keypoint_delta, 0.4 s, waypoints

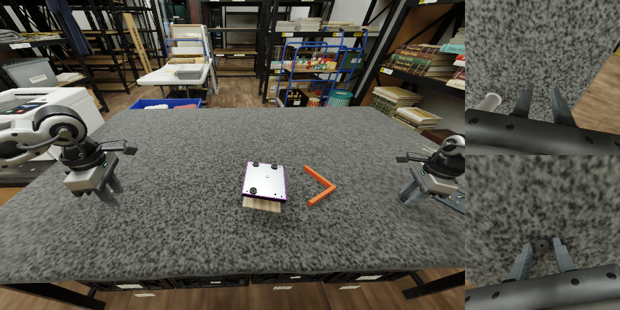R 588 446 318, 0 100 -1, 41 0 91, 36. L -311 350 255, 0 100 0, 19 0 -98, 31. Base. Camera 463, 0 64 77, 100 0 0

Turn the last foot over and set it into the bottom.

R500503500500500500500500500 L500500500 B500500500
